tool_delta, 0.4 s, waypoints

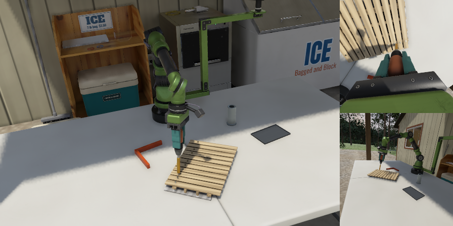R -22 696 1019, -5 99 -15, -38 -16 -91, 33. Camera 1622, -4 49 87, 100 8 0

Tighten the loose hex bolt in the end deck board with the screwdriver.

R501527500518501500467
